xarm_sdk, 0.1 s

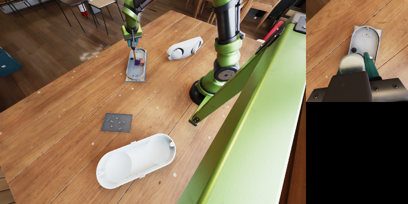R 511 61 146, 40 -23 -89, -50 -86 -1, 34. Camera 21 451 527, 30 -36 -88, -77 -64 0
arm.set_servo_cartesian([511.1, 60.7, 146.3, -179.4, -27.6, -30.5])
arm.set_gripper_position(310)

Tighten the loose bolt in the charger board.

arm.set_servo_cartesian([511.8, 60.4, 143.8, -179.2, -27.9, -30.6])
arm.set_gripper_position(13)
